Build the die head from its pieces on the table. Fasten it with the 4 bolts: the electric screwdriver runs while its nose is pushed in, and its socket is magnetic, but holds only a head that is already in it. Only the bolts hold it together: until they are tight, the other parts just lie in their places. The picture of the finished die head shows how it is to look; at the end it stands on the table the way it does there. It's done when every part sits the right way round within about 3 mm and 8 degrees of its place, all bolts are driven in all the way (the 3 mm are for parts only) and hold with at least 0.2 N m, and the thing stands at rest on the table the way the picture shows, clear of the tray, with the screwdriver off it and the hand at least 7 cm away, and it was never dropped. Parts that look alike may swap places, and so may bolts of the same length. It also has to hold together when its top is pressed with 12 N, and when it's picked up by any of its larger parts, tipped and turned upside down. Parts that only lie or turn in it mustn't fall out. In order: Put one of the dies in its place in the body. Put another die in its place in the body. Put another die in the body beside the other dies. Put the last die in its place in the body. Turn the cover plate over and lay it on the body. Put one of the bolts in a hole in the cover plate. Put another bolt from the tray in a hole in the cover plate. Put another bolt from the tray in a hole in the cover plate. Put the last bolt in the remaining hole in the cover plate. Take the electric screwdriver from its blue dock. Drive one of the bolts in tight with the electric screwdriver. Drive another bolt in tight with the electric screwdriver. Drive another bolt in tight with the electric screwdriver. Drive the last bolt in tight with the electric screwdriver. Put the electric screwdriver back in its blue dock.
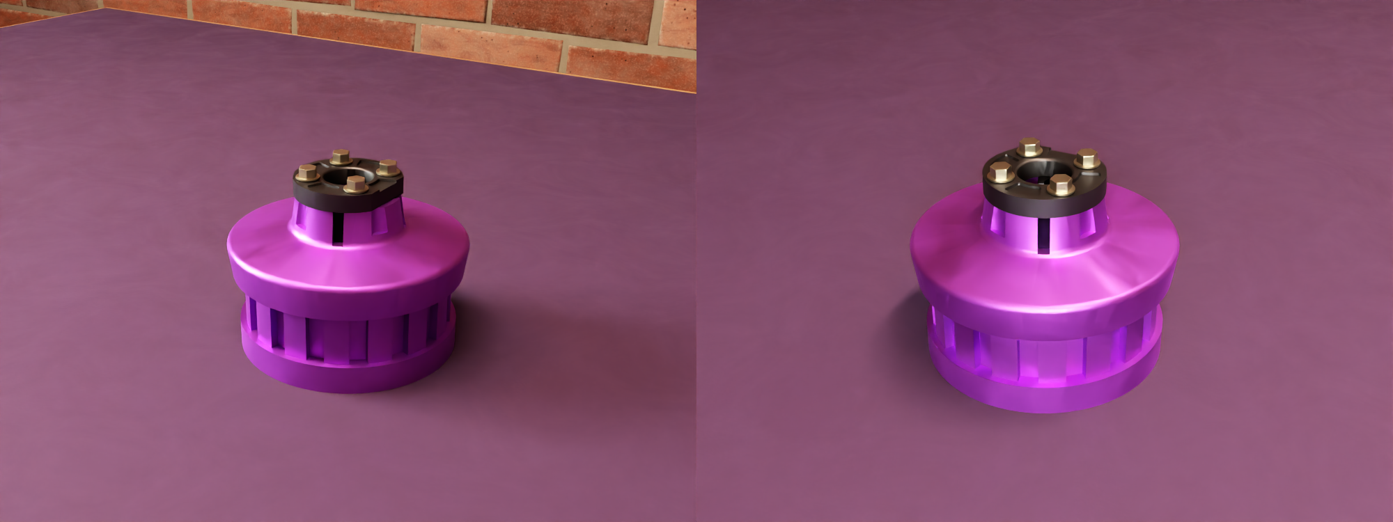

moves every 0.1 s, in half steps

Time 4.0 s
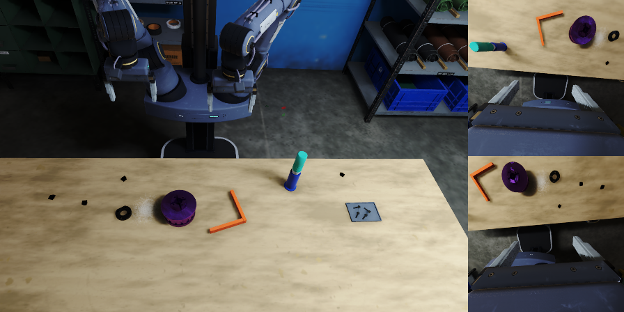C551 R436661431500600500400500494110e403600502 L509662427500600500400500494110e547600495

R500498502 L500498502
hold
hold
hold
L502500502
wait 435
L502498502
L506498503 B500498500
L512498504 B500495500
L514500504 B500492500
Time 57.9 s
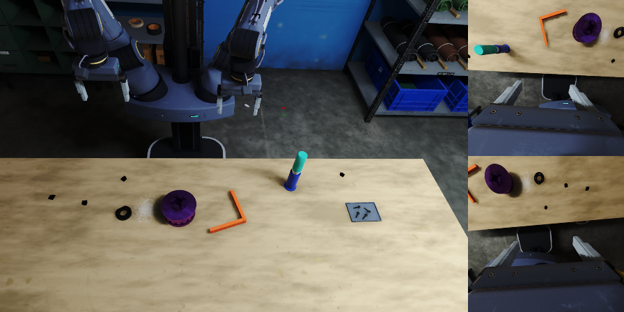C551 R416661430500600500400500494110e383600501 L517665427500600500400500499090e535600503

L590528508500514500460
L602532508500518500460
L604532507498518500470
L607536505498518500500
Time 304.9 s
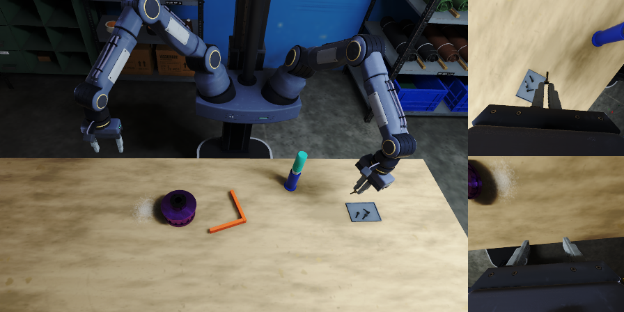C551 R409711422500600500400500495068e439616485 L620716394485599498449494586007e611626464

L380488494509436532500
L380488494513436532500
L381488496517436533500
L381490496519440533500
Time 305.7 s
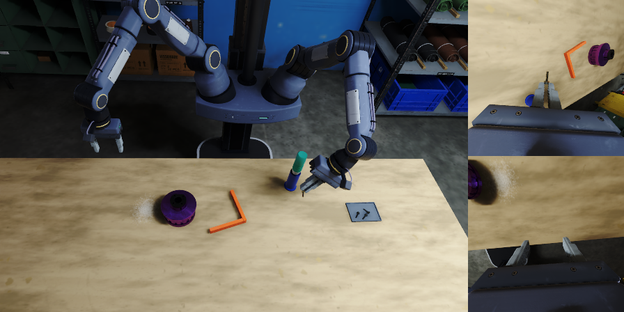C551 R409711422500600500400500495068e439616485 L571711390447584493416447512007e601624463

L387482487533446535500
L386486489537448536500
L388488493539452536500
L388490493541454537500
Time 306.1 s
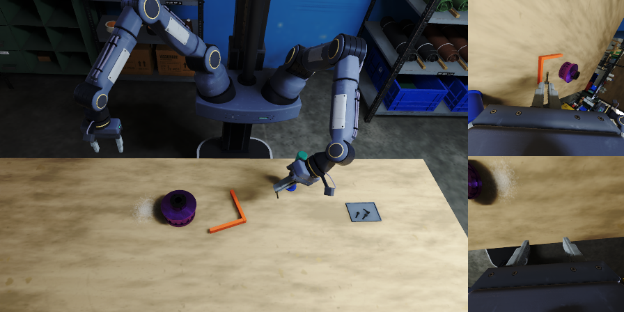C551 R409711422500600500400500495068e439616485 L547709387430571490435431467007e595626460

L388492493543458537500
L386494493545460537500
L384490492547462537500
L386484493549464538500e461530476
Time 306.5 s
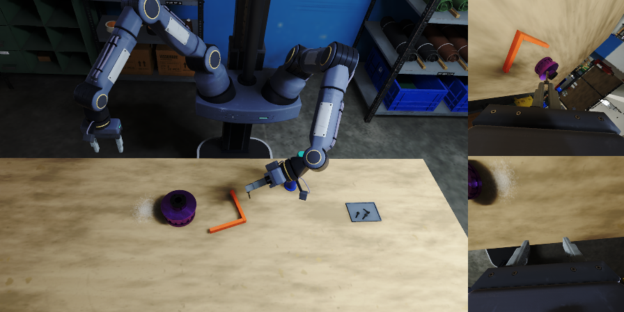C551 R409711422500600500400500495068e439616485 L523707386417554488467435431007e590631455

L384482492551468538500
L380482492553470538500
L384482492555474539500
L389478495555478539500
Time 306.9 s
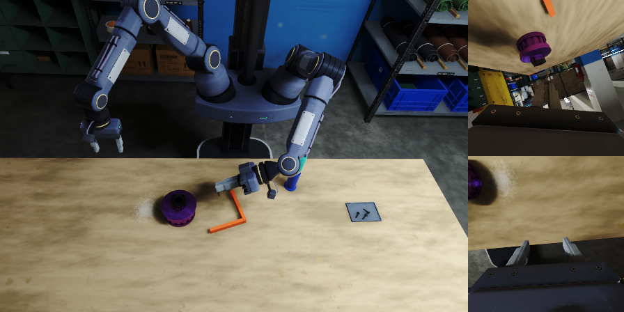C551 R409711422500600500400500495068e439616485 L499704384407536487499462407007e581639450

L397486497551482534500
L403496497544486529500
L414512495531490523500
L426526493520494515500
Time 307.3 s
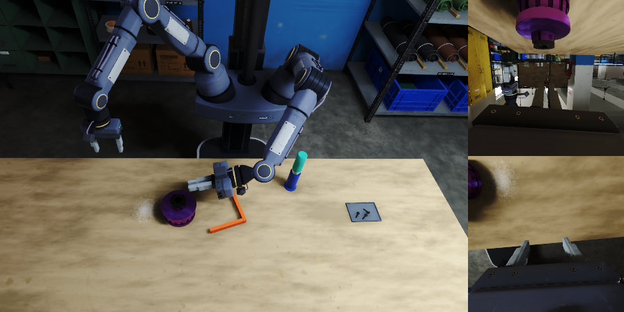C551 R409711422500600500400500495068e439616485 L478704383403520486513495401007e572649446

L444534494511496508500
L456538495
L470534495
L478530499
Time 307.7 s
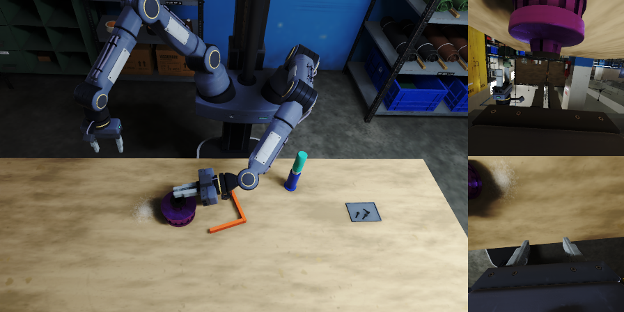C551 R409711422500600500400500495068e439616485 L468711381403517486515500401007e565660444

L488520498
L494512497
L498504498
hold
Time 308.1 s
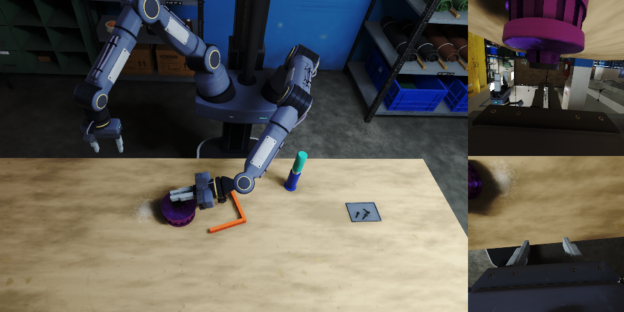C551 R409711422500600500400500495068e439616485 L466715380403517485515500401007e563664444

hold
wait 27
L504498503
L504500501
L504500501500500502500
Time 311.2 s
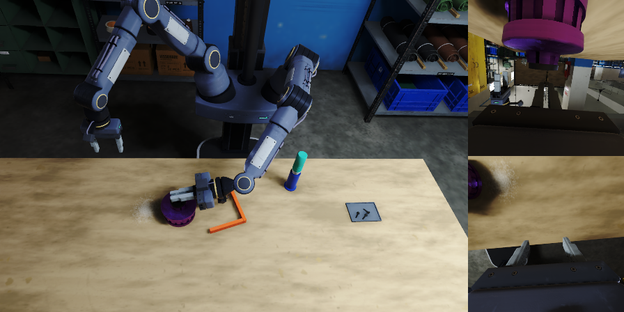C551 R409711422500600500400500495068e439616485 L466715380403517485515500401007e563664444

L504502501
L506504499500500502500
L506504501
L504504503
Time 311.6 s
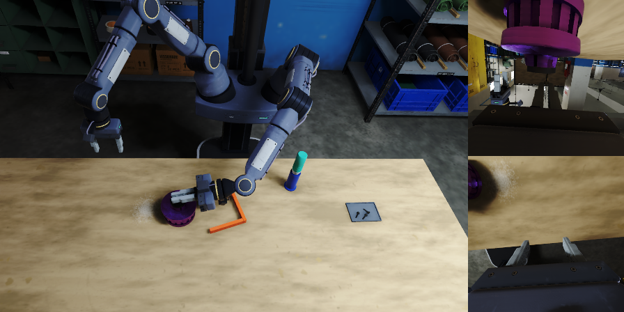C551 R409711422500600500400500495068e439616485 L467716380402516485515500401007e563666444

L503502505
L504504503
L502504502
L502508502
